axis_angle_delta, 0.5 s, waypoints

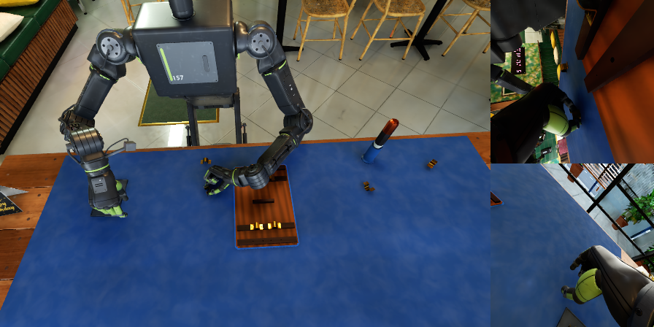R 464 -220 132, 0 0 -100, 98 18 0, 23, tips 16 20 124, 15 74 126, 7 43 74, -10 40 66, -21 39 59. L 358 17 14, 33 -70 -64, 90 44 -1, 7, tips 15 -30 124, 16 -60 125, 7 -45 65, -10 -42 59, -22 -41 53. Base. Camera 769 155 824, -53 0 -85, 4 100 -2

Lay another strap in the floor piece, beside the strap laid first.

right gripper: 2.3; thumb: 0.0 0.0 0.0; index: 0.0 0.0 0.0; middle: 0.0 0.0 0.0; ring: 0.0 0.0 0.0; little: 0.1 0.0 -0.1
left position: -0.4 2.7 4.6; rotation: 0.68 0.44 0.59 18.4; gripper: 0.0; thumb: 0.0 -0.6 -0.2; index: 0.1 0.5 -0.2; middle: 0.0 0.0 0.0; ring: 0.0 0.0 0.0; little: 0.1 0.1 0.1
base: 0.0 0.0 0.0
